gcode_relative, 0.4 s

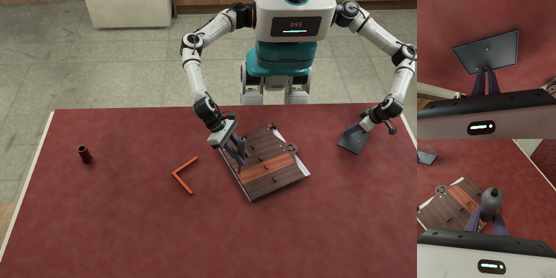R 669 -241 157, 32 57 -76, 87 -49 0, 31. L 431 260 20, -30 -30 -91, 72 -69 -1, 8. Base. Camera 1405 -359 1235, -61 -1 -79, 0 100 -2

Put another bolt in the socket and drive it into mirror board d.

T1 G91 G1 X0.2 Y-0.5 Z-3.6 A0.0 B0.0 C0.0 S0.3
T2 G91 G1 X0.1 Y0.0 Z-2.1 A0.0 B0.0 C0.0 S5.1
